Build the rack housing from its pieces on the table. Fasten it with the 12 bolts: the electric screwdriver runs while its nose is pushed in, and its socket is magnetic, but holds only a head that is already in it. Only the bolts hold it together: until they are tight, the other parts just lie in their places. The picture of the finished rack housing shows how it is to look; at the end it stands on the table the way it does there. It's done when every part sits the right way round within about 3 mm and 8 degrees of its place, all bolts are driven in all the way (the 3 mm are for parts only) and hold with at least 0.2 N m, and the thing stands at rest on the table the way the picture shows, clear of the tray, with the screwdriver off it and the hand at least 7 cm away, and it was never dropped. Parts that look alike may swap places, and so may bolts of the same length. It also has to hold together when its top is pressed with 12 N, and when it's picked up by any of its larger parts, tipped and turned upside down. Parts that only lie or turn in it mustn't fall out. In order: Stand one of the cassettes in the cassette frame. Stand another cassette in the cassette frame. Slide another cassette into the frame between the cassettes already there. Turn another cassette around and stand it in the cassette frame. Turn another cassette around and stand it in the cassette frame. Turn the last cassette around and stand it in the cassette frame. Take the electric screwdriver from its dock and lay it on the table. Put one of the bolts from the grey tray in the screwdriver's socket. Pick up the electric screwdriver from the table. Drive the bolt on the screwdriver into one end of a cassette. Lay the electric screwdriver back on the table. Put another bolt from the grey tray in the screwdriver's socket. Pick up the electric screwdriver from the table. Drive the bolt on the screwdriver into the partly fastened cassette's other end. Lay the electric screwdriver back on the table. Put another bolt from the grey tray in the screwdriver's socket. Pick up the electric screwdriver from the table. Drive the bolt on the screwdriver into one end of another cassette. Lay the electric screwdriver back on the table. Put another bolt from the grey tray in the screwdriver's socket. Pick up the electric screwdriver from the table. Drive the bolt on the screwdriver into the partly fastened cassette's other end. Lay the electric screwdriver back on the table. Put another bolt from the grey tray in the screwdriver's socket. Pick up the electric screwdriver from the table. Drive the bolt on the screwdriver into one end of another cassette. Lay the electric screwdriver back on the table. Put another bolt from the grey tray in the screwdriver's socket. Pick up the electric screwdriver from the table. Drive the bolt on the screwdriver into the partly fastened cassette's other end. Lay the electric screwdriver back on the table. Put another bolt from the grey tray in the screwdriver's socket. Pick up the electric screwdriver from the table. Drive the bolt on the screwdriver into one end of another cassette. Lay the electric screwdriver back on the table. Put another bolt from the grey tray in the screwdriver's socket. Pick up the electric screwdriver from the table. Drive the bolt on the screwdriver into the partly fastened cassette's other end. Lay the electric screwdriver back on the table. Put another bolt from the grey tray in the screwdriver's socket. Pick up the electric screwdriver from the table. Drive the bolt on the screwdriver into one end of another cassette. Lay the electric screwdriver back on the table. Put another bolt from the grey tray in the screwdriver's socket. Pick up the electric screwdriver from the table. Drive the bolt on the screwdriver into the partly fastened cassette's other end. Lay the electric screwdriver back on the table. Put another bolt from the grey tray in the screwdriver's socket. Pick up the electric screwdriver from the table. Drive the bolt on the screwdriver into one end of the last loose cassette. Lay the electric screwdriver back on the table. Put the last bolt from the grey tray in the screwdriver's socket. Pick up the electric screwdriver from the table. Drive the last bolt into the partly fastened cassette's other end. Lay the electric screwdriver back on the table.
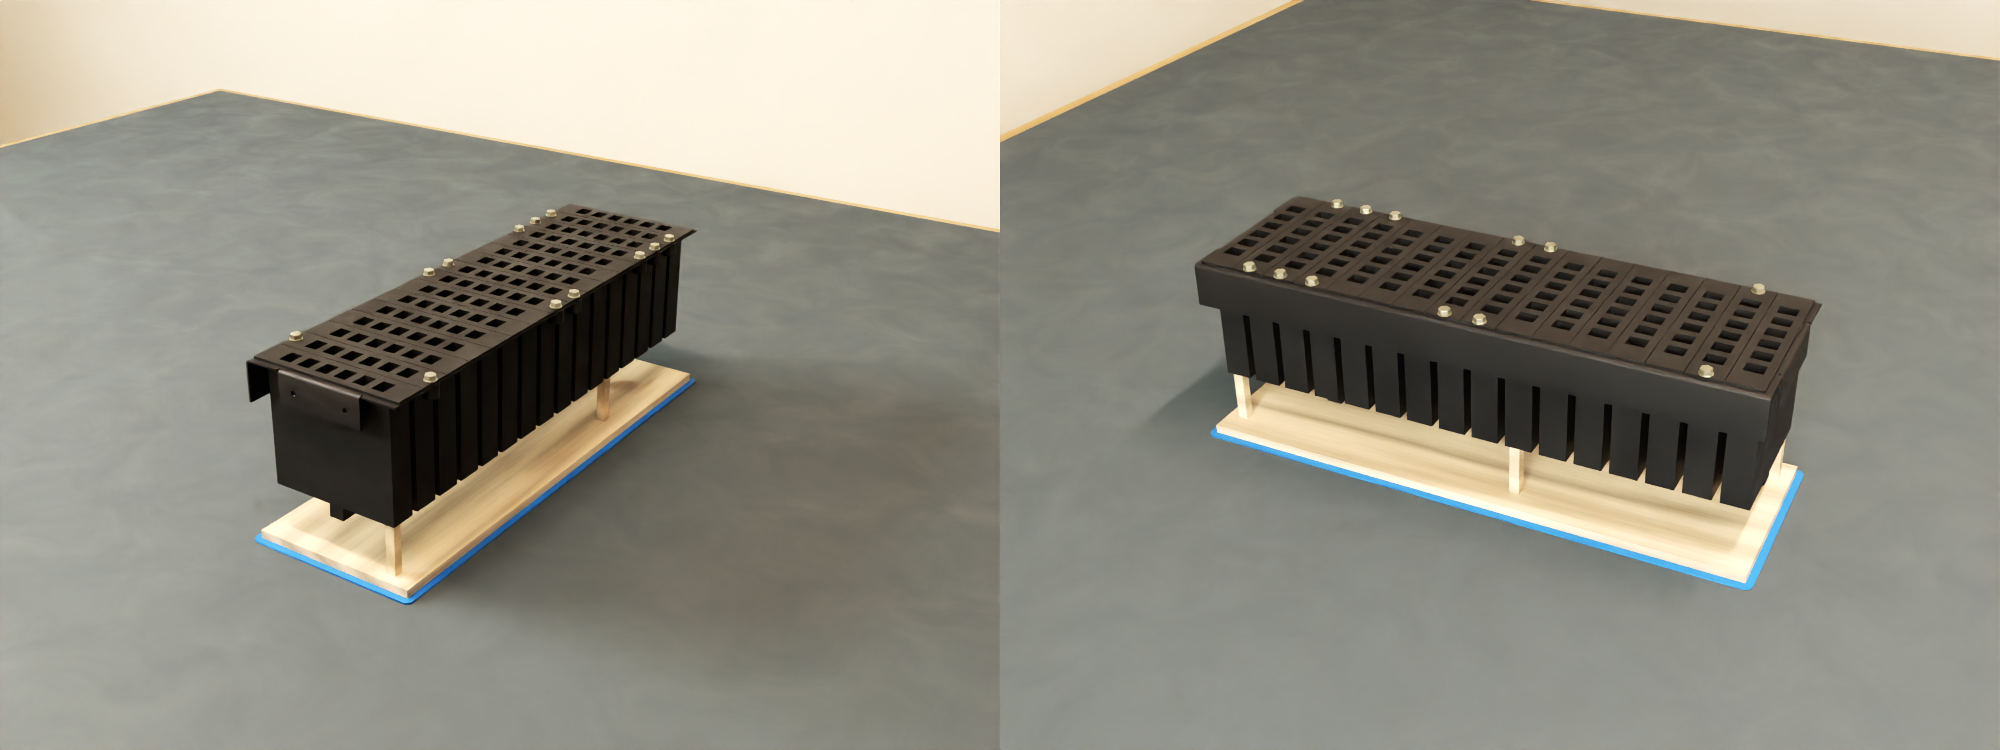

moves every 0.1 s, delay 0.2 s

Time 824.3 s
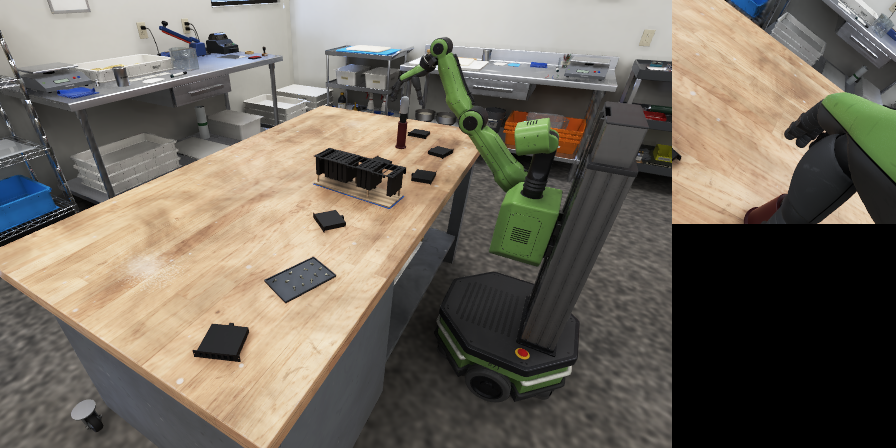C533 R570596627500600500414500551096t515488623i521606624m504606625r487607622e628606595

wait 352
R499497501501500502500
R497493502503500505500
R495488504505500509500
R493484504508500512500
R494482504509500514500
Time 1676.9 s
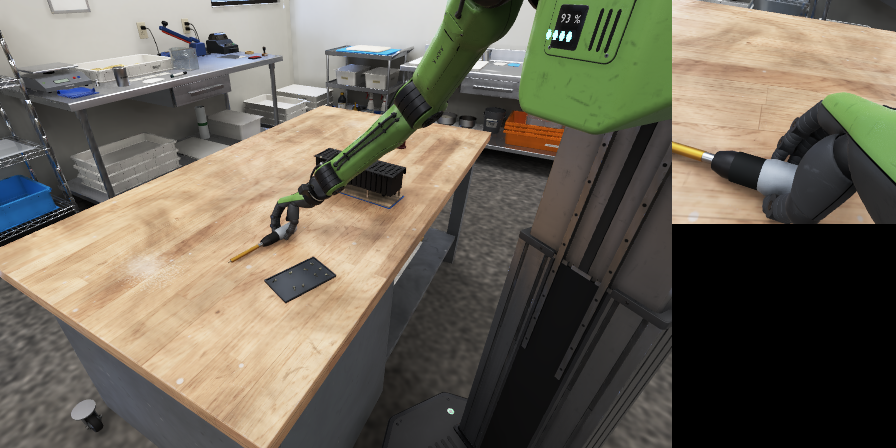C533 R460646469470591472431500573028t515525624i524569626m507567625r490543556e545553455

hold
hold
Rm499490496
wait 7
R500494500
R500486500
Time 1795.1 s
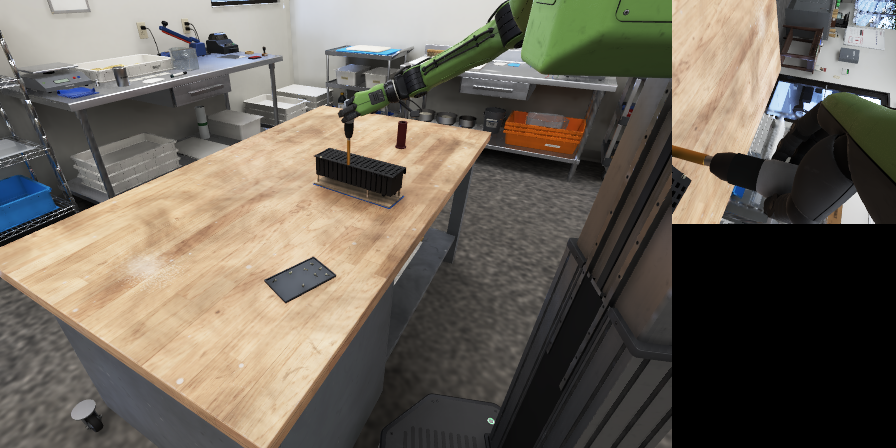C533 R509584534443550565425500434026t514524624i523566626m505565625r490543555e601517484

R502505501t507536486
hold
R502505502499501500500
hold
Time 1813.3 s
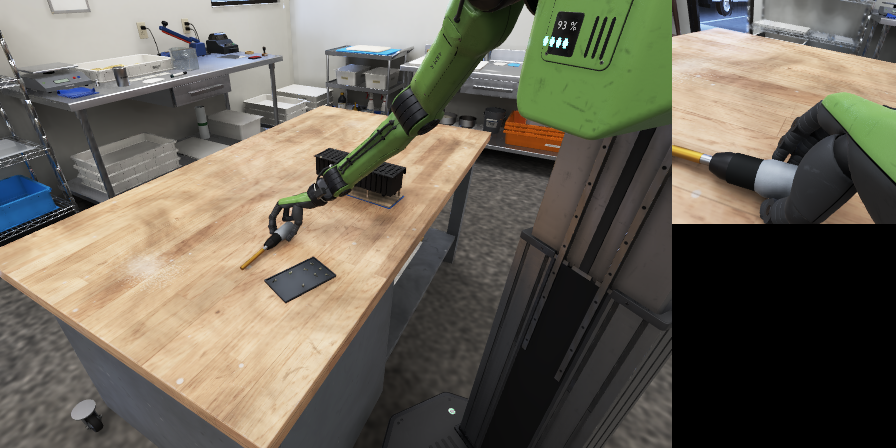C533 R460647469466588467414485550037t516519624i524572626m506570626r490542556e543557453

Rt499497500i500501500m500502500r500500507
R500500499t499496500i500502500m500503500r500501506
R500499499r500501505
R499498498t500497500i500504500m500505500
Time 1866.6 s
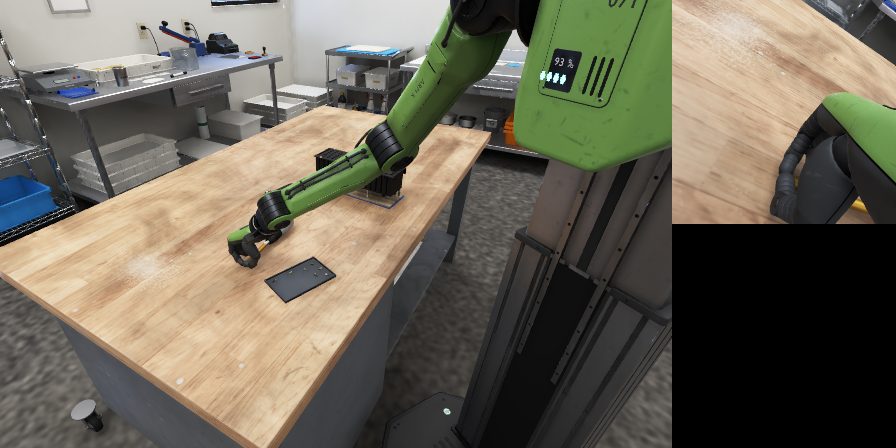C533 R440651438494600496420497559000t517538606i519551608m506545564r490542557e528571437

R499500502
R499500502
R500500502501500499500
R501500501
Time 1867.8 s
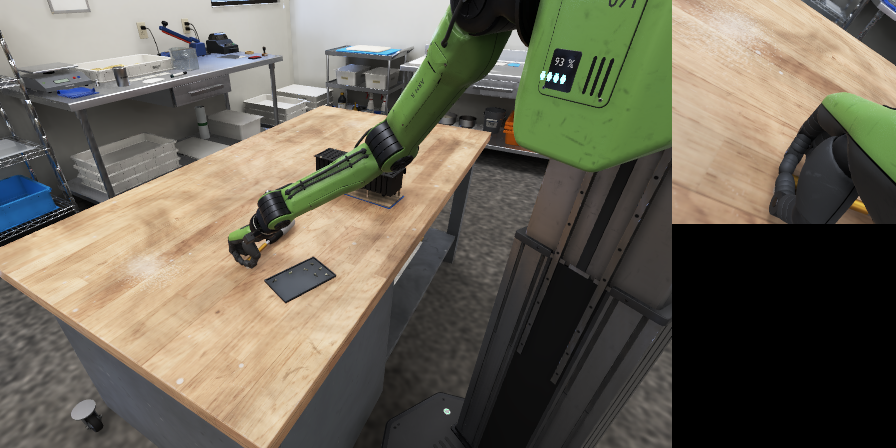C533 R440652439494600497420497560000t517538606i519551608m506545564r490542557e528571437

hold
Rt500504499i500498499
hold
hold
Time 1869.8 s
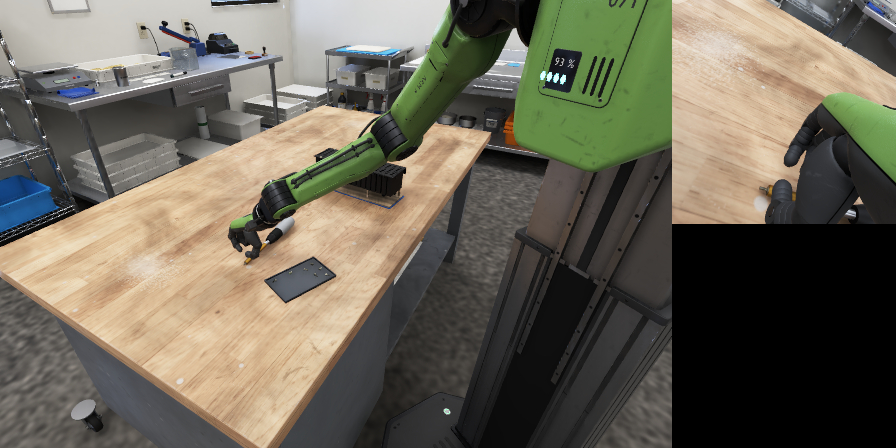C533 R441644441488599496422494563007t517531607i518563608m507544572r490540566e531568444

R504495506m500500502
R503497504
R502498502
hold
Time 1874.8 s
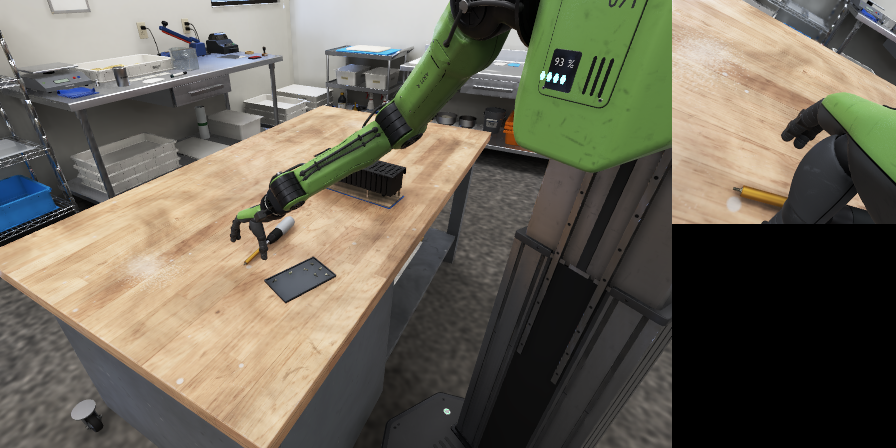C533 R443640446484599496422490562087t515497624i524599625m506600625r490540566e534563451

R510485528494491505500t500508500i500488500m500488500
R511490525493491502500i500494500m500490500
R512495523492492500500i500496500m500495500
R513497522492494499500t500502500i500499500m500499500
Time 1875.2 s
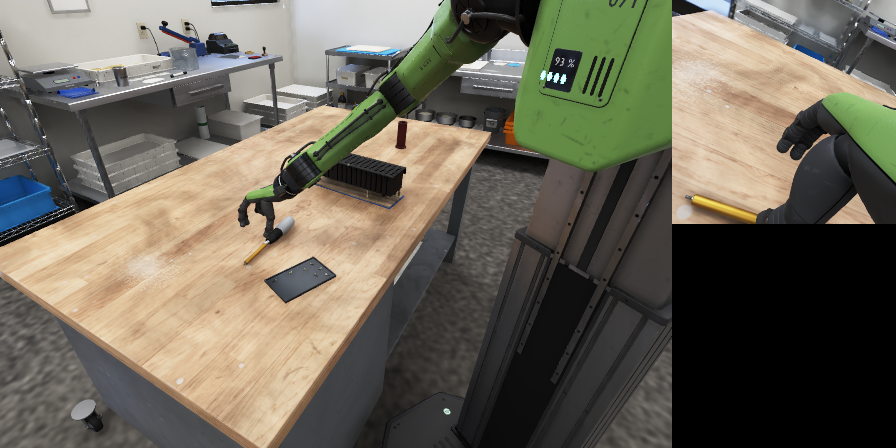C533 R447633457478597487416488553057t515512624i524583625m506584625r490540566e537549464

R515499522492495498500t500507500i500497500m500499500r500500498
R516501522492496498500t500508500i500496500m500498500r500500497
R517504522492497498500t500499500i500499500m500499500r500500501
R517506520493499499500i500501500
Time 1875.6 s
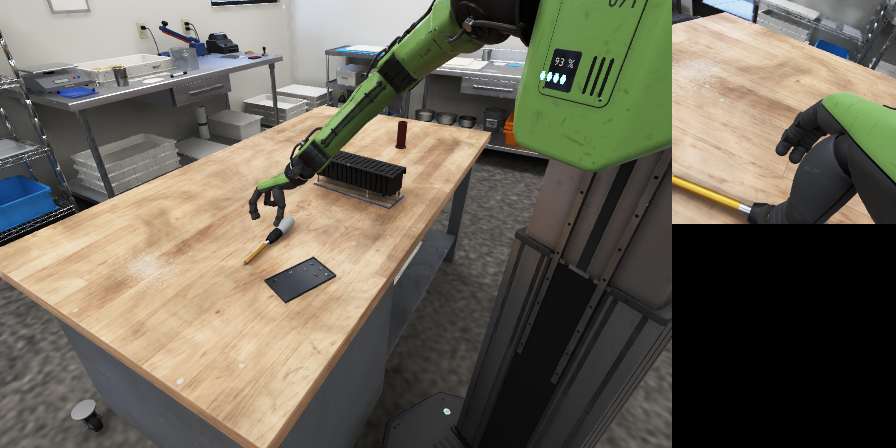C533 R453632466481595474411495546049t515516624i524580625m506581625r490540565e536538470

R515511515495500500500
R512516511497501502500
R508519506499501503500
R503520502501501504500
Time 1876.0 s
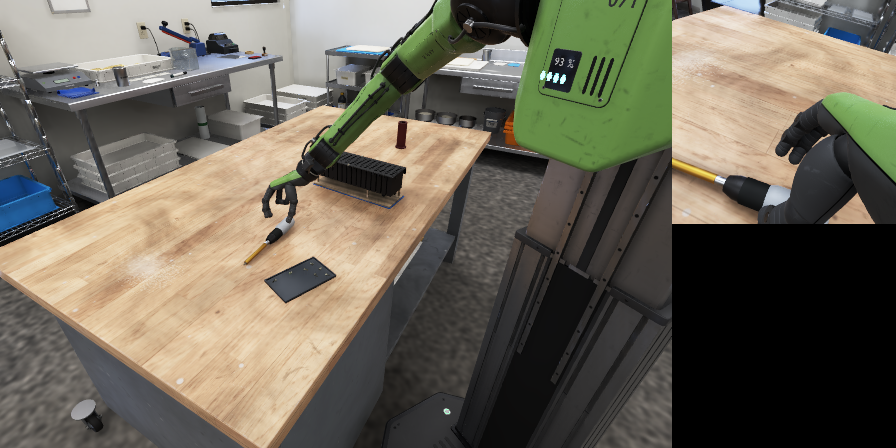C533 R460636474483592465410500544051t515514624i524580625m506580625r490540566e538538470

R500518500502502503500
R499515499502502503500
R499511500
R500508500
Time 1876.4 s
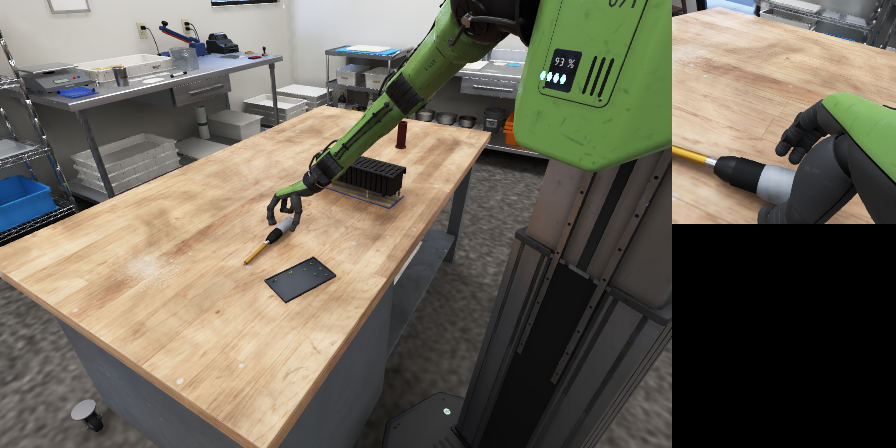C533 R461644475477591466412495546051t515514624i524580625m506580625r490540566e541549465

R500504500
hold
R499501498500500500500
hold
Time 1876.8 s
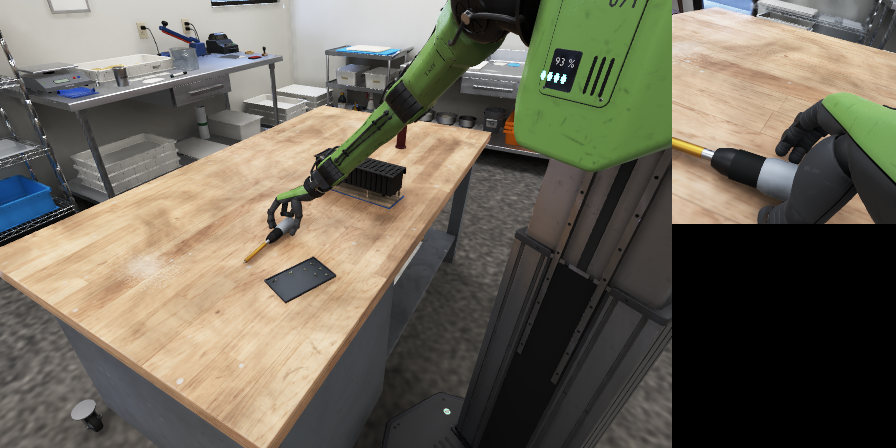C533 R461646475475591467412493547051t515514624i524580625m506580625r490540566e541553462

hold
Rt500505500i500495500m500495500
hold
Rt500505500i500495500m500495500
Rt500504500i500495500m500495500
Rt500504500i500495500m500495500
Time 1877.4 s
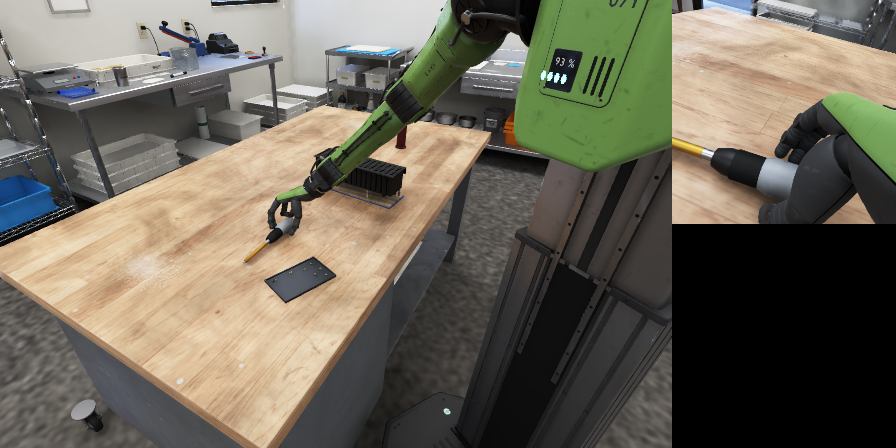C533 R460647475475591467412493547044t515517624i524576625m506577625r490540566e541553462

Rt500504500i500495500m500495500
Rt499504500i500495500m500495500
Rt499504500i500499500m500495500
Rt500504500m500499500
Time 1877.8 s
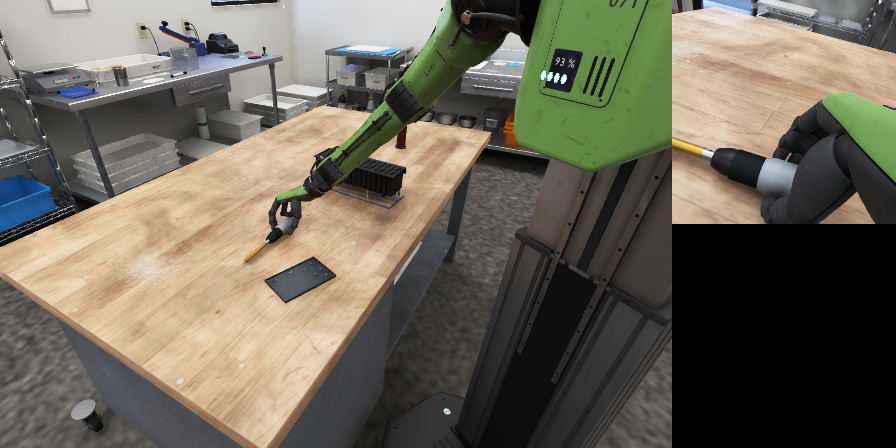C533 R460647475475591467412493547034t516522624i524571625m506571625r490540566e541553462

Rt500503499i500497499m500499499
Rt501507498i499494499m500497498r500500498
Rt501509498i499493499m500495498r500500497
Ri499494499
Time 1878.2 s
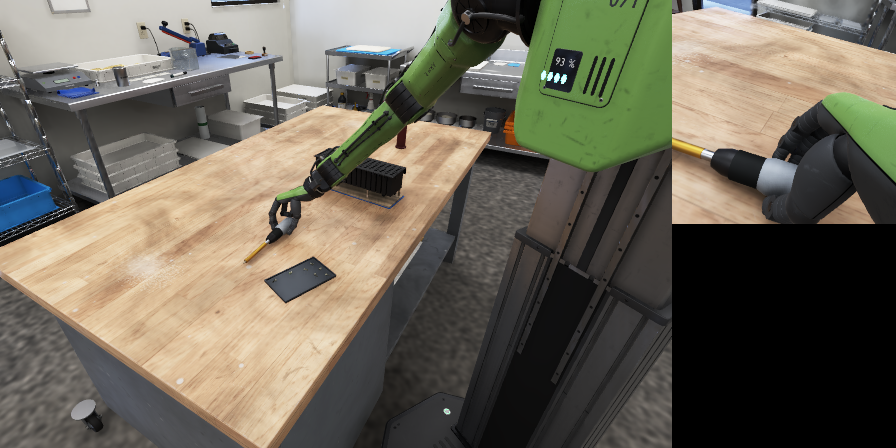C533 R460647475475591468412493547031t515524624i524570625m506569625r490540565e541553462

Rt501510498r500500497
hold
Rr500500497
Ri500495499r500500497
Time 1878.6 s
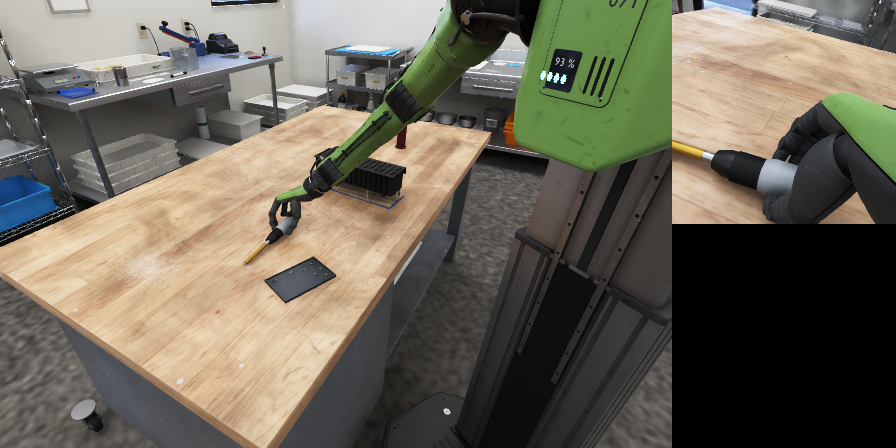C533 R460647475475591467412493547030t515524624i523568625m506568624r490541561e541553462

Rt502511498
Rt502517496i499491498m500493498r500501498
Rt502520495i499490498m500492498
Ri499489498m500491498r500501498
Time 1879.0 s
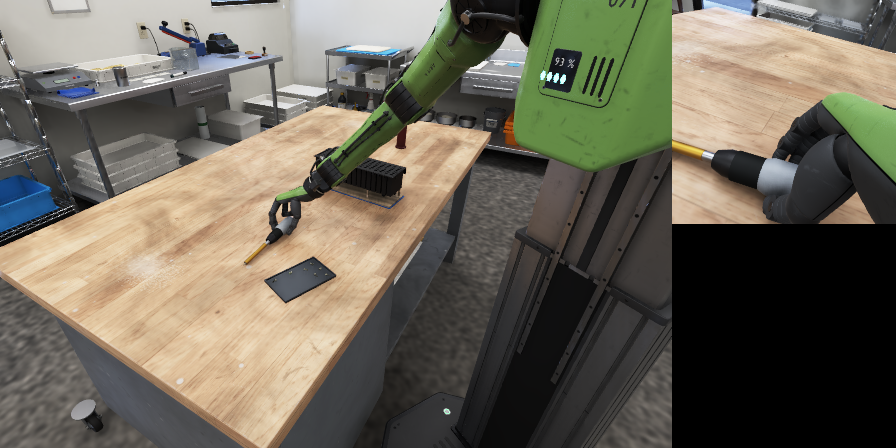C533 R460647475475591467412493547029t515524624i524569625m506568625r490541558e541553462

Ri499489497r499501499
Ri499488497
Rm499491497r500501499
hold
hold
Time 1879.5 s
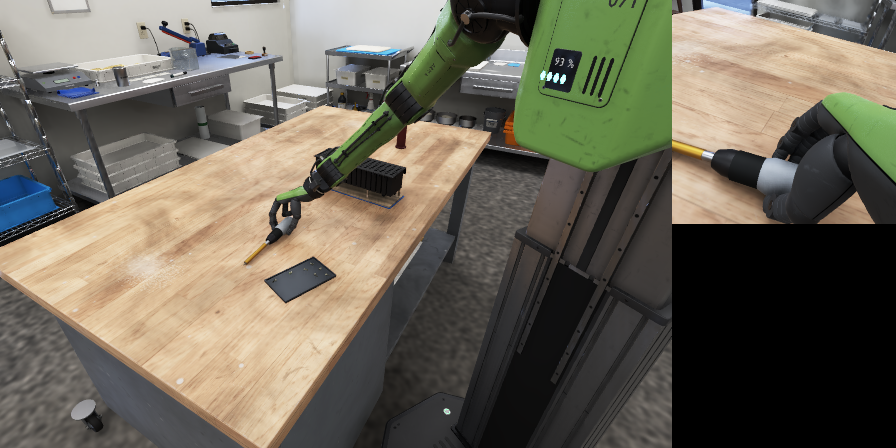C533 R460647475475591467412493547028t515525624i524569626m506567625r490543556e541553462

hold
hold
hold
Rt503519495
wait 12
Rm500492497
hold
hold
hold
hold
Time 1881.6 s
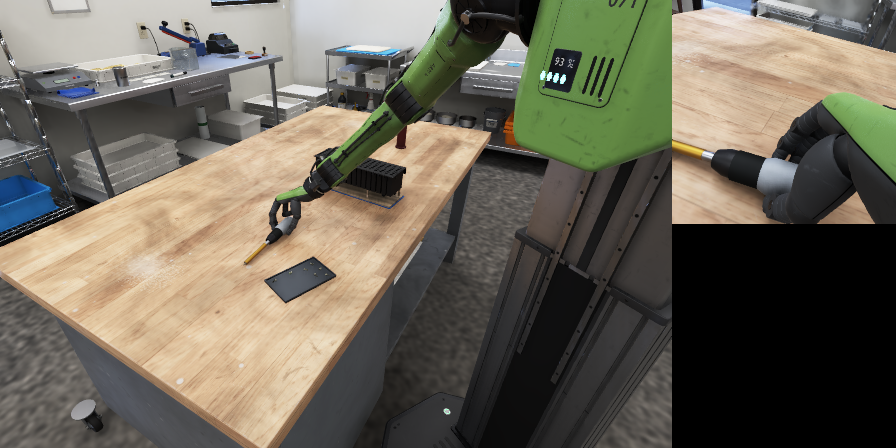C533 R460647475475591467412493547028t515525624i524569626m506567625r490543555e541553462

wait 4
R500496500
R500487500499499498500
R499477501498499497500
R495469501499497496500
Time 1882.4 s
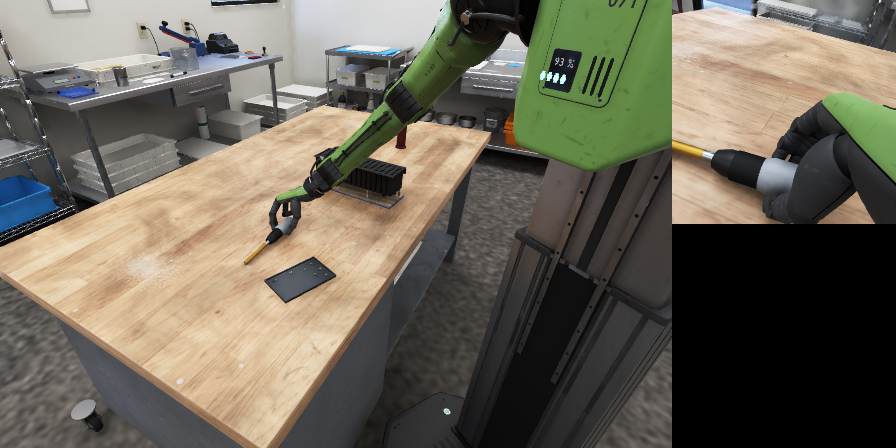C533 R460646475476591467412493547028t516525624i524569626m506567625r490543555e541553462

R489468498500493498500i498489497
R482473495502486503500
R477477494504481508500
R475477495506480511500
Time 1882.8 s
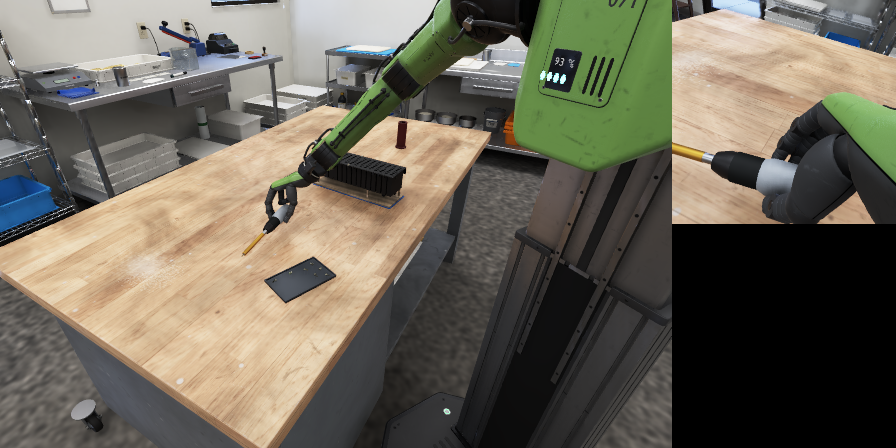C533 R458635475482592465409498542028t516525624i524568626m506567625r490543555e538540470

R476476496506480512500
R478475497507481513500
R480474497507482513500
R481473497507482513500t502520494
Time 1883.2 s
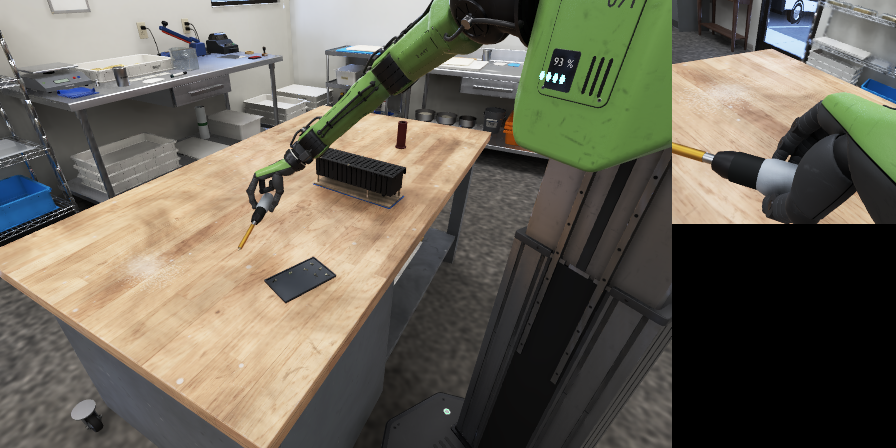C533 R448626473479592466402483513028t516525624i523568626m506567625r490543555e533538469

R482472497507483514500
R484472497507483515500
R487472498508484515500m500493498
R489471501508484516500
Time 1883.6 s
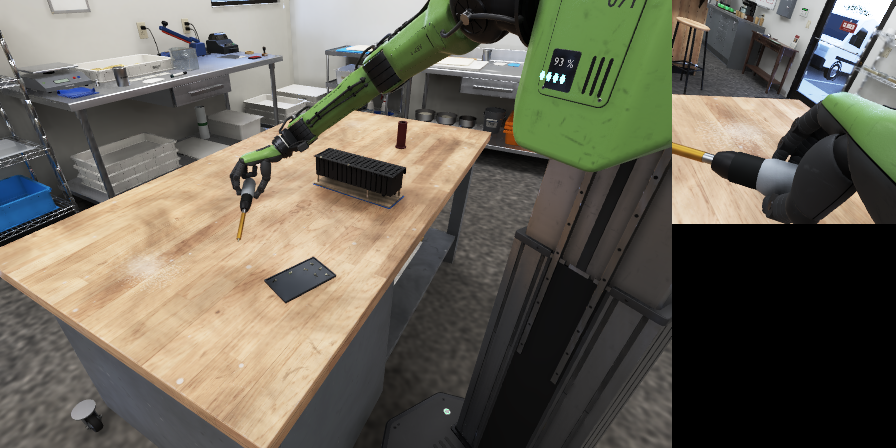C533 R439614472470590470408464484028t515525624i523568626m506567625r490543555e527537468

R490470502508485517500
R491470501508486517500
R492470499508487517500
R493470499508487518500
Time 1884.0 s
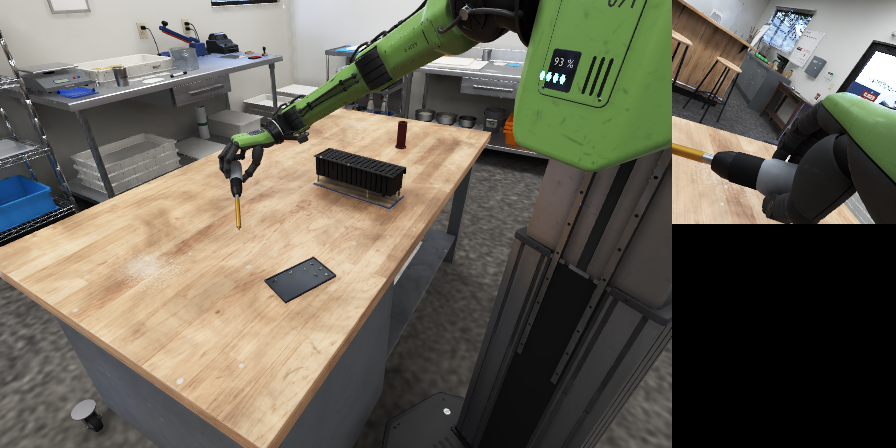C533 R433602472456585472426448458028t515524624i523568625m506567625r490543555e523536467

R496472499508488518500
R498474500507490516500
R499478500505492512500
R499484500504495509500
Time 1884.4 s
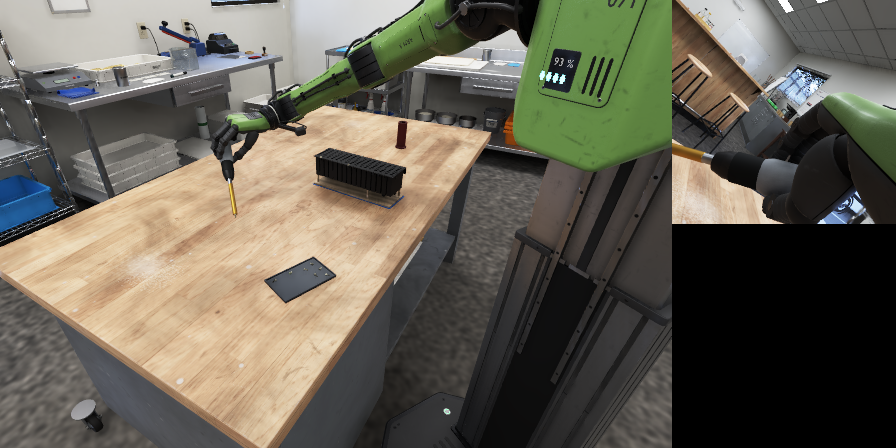C533 R429589472440575472451438438028t515525624i523568625m506567625r490543555e519535466

R500490500502497506500
R500495500
hold
hold
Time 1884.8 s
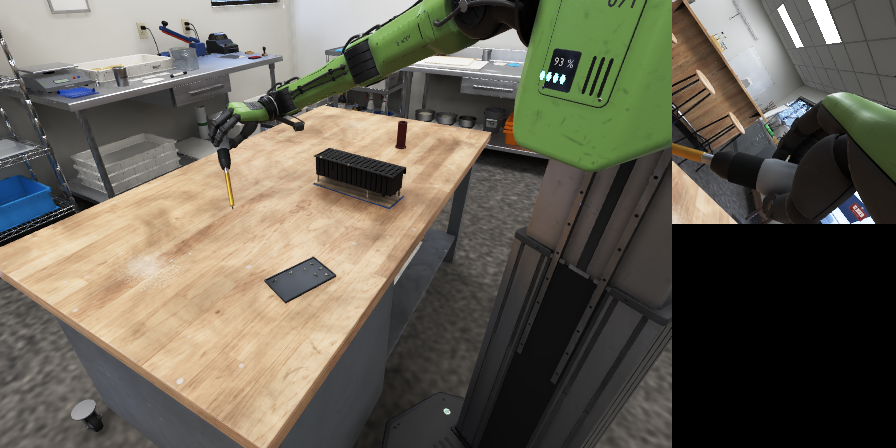C533 R429582473432567471466436431028t515524624i523568625m506567625r490543555e517534465

hold
hold
R502499502 B500500494
R506499509500501500500 B500500483
R513500519500503500500 B500500470
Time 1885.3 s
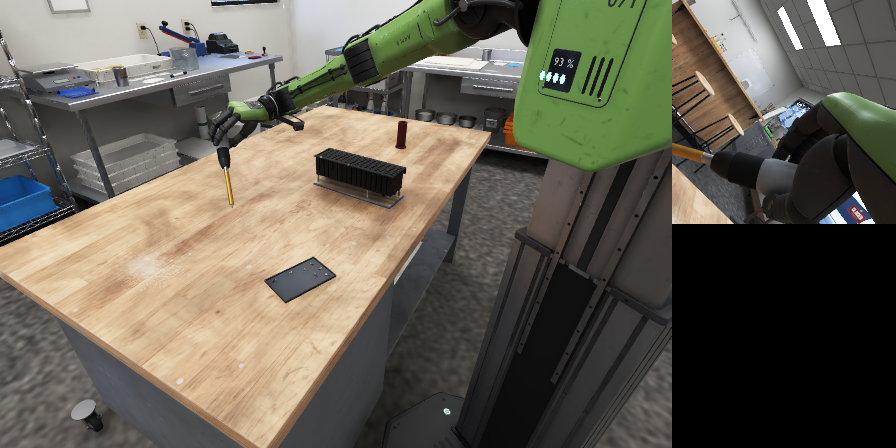C533 R429582473432567471466436431028t515525624i523568625m507567625r490543555e517534465

R519500527499504500500 B500500458
R523499528499505500500 B500500447
R523499525500505500500 B500500439
R522499520500505500500 B500500432
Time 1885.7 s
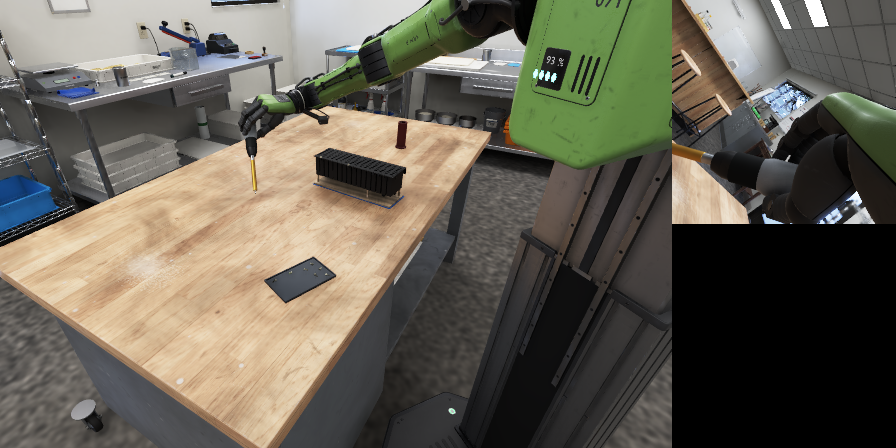C533 R446582497428567481456436437028t515525624i523568625m507567625r490543555e525535470

R520498515500504500500 B500500427
R517498510500503500500 B500500423
R513499506500502500500 B500500423
R507499502 B500500424
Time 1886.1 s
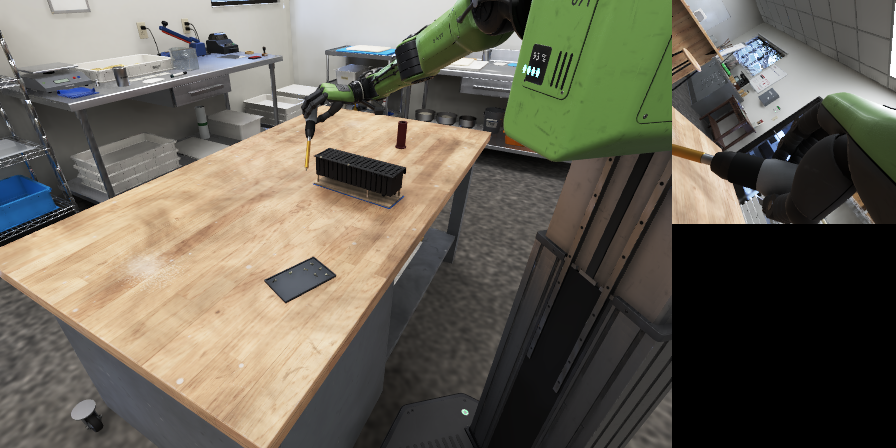C533 R487582530426567501441436451028t515525624i523568625m507567625r490543555e546536480

R500499499 B500500428
R494499497 B500500434
R488499496500498500500 B500500443
R481499494500497500500 B500500452
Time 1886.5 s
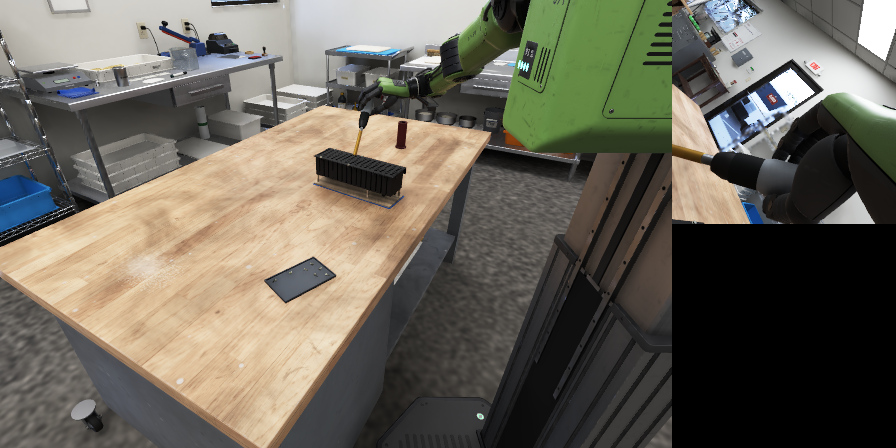C533 R528582549428567519431436466028t515524624i523568625m507567625r490543555e573536486

R475499493500496500500 B500500463
R470499492500496500500 B500500475
R466498491501495500500 B500500488
R465498489501495500500
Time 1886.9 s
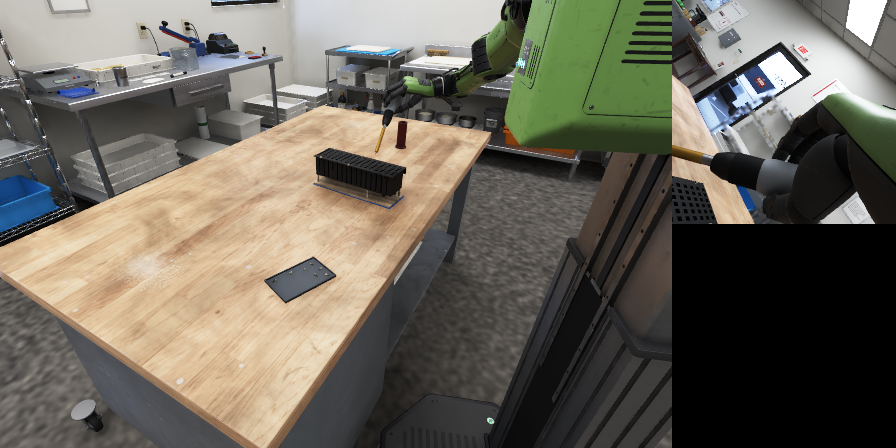C533 R544582554430567525429436472028t515524624i523568625m507567625r490543555e592535488

R470498489500496500500
R480498492500497500500
R490498496
hold
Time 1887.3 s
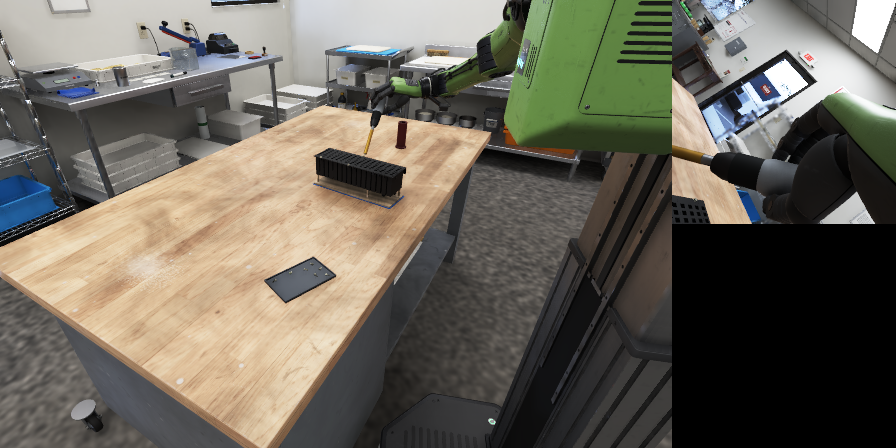C533 R533582550429567521430436468028t515524624i523568625m507567625r490543555e595534488

hold
hold
R500499499
hold
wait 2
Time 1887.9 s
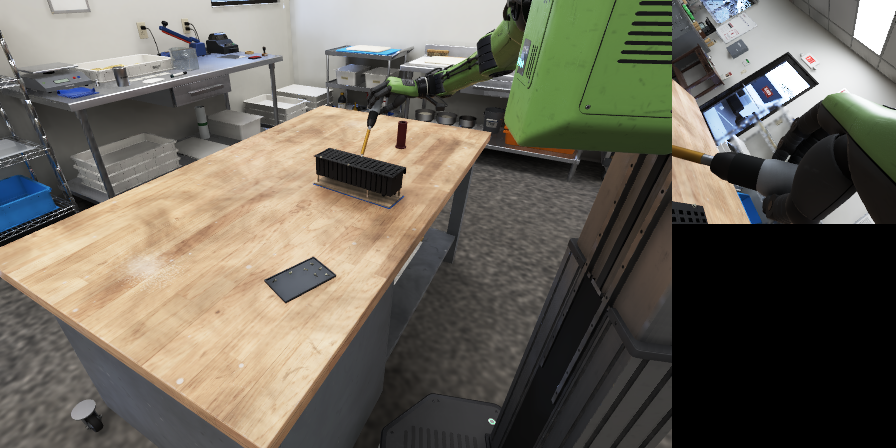C533 R531582550429567521431436467028t515524624i523568625m507567625r490543555e595534488

hold
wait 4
R500498499
R500494499
R500486500e500487500
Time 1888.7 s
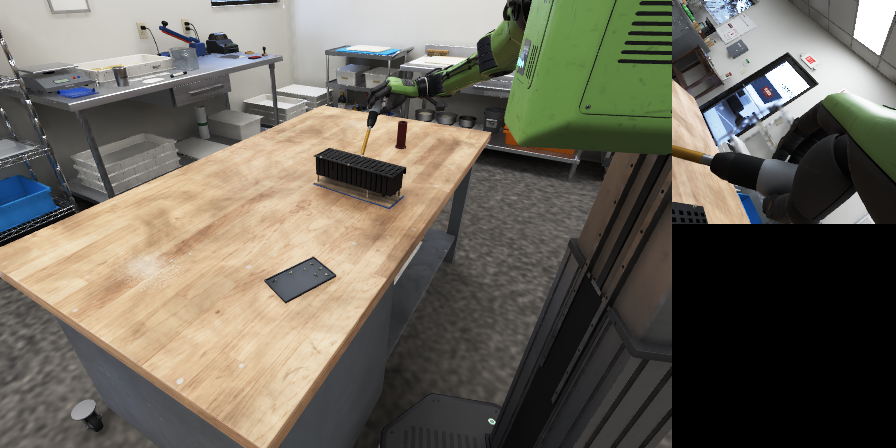C533 R531582550428567521431436467028t515524624i523568625m507567625r490543555e595534488

R500478499i499490497e500479500
R501473499e500474500
R501470498e500470499
R500469498e500468499
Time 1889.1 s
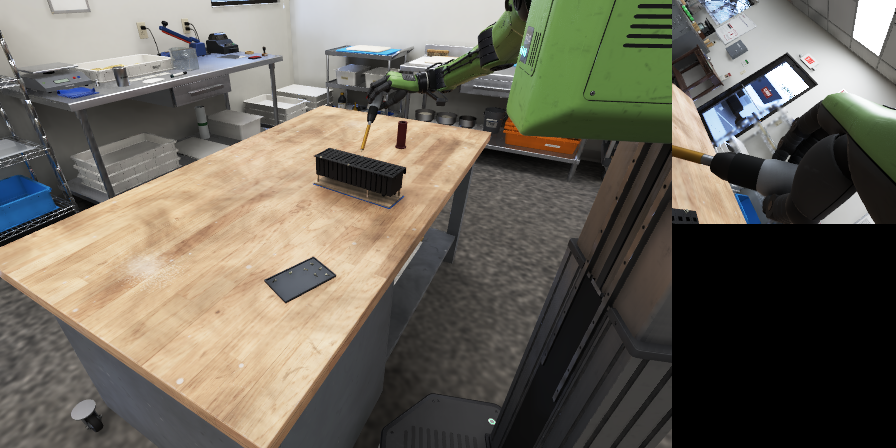C533 R531576550428567521431436467028t515524624i524568625m507567625r490543555e595529488

R500470498t503520494e501469498
R501475498e501472498
R501482498e501478497
R501490498
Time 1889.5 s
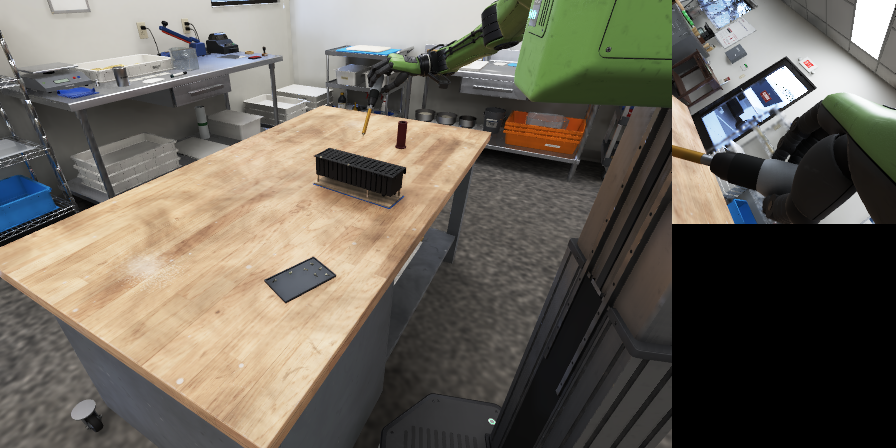C533 R531564550428567519431436466028t515524624i524568625m507567625r490543555e595517489

R500496498
hold
hold
hold
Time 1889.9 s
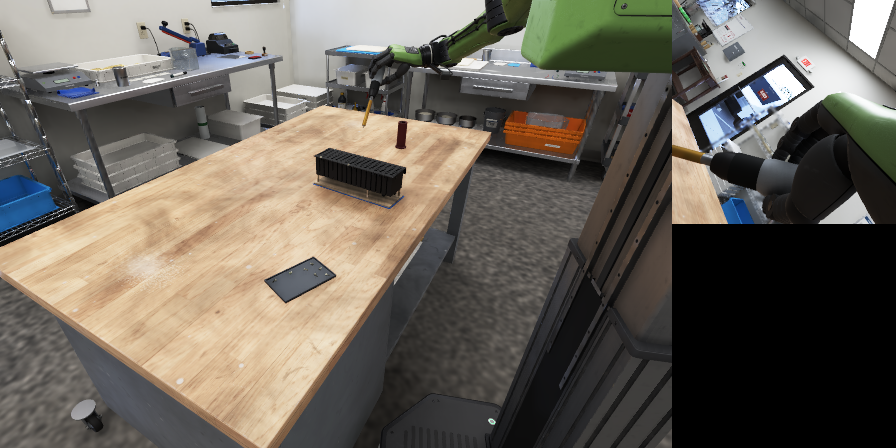C533 R531559549428567521431436467028t515524624i524568625m507567625r490543555e595511488

hold
hold
R499501500503500499500
R497505501508500498500
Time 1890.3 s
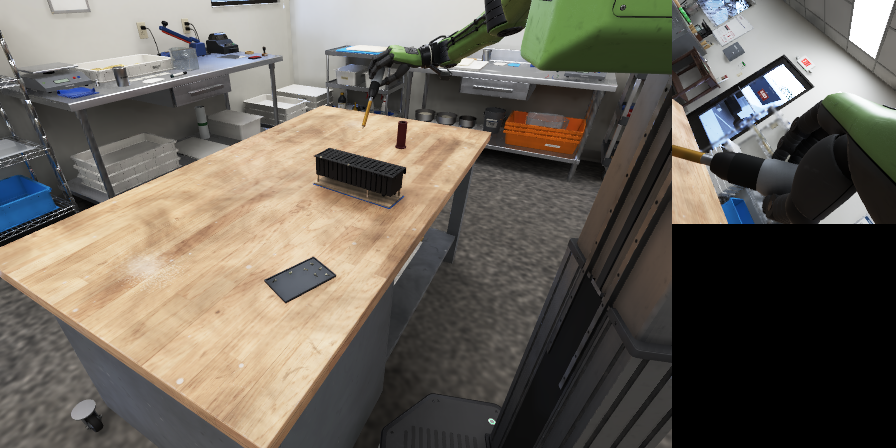C533 R531559550428567521431436467028t515524624i524568625m507567625r490543555e595512488

R496510502513500497500
R496514502518500496500
R495515501520499495500
R494515500520499494500
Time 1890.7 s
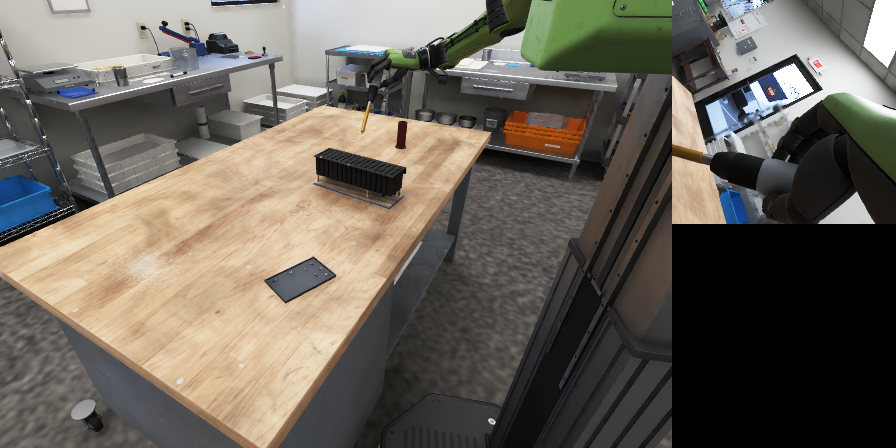C533 R530563551431566530429444458028t516525624i524568625m507567625r490543555e596512488

R494515500520499494500
R495515499520498493500
R496514498519497493500
R496514497519497493500
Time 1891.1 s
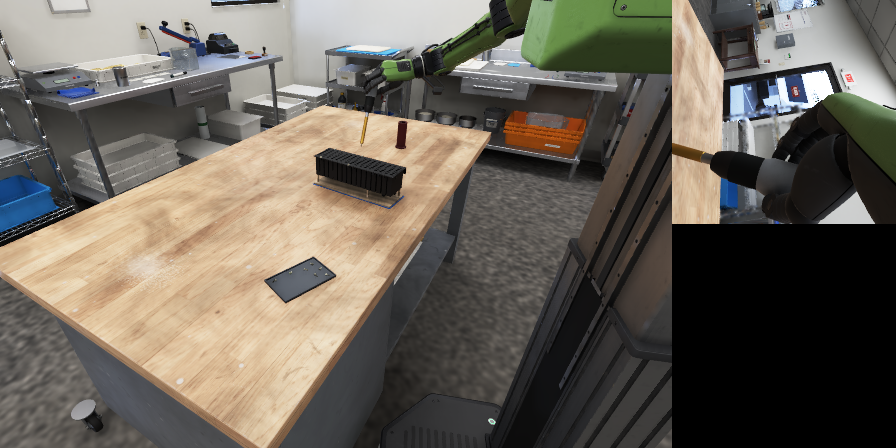C533 R527570552436559548426466443028t516525624i524568625m507567625r490543555e598512487

R497514496518497494500
R499512496515497495500
R500508497511498496500m499492497
R500504498508498497500
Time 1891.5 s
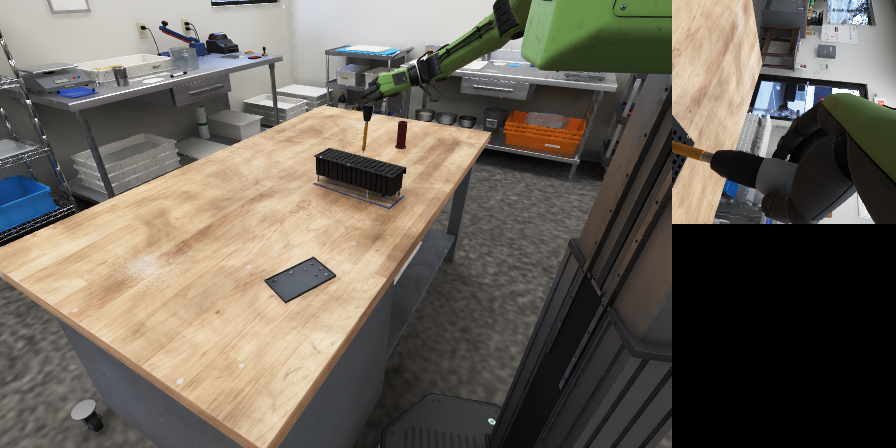C533 R526576551439551561426490433028t517525624i524569625m507567625r490543555e600513486

R499501498504499498500
Rt501519495
R500499499i499489497
Rt500519495
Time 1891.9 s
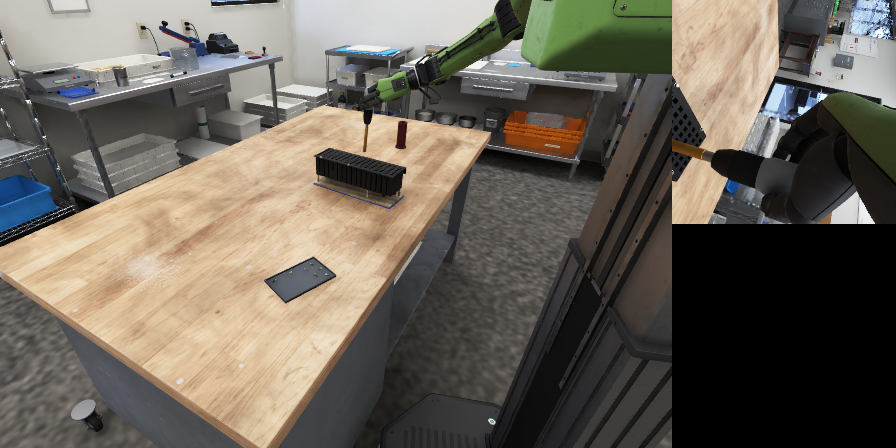C533 R526578551439547564427500431028t517525624i524569625m506567625r490543555e601513486

Rm500493498
hold
hold
hold
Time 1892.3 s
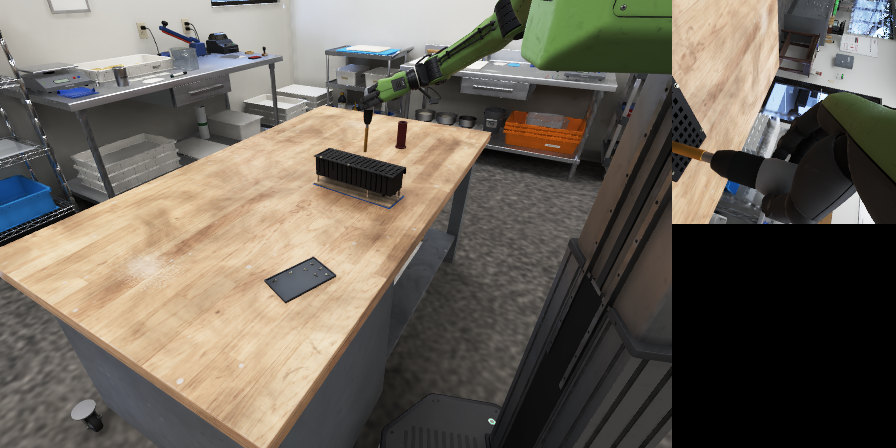C533 R526578551439547564427500431028t516525624i524569625m506567625r490543555e601513486

hold
hold
hold
hold
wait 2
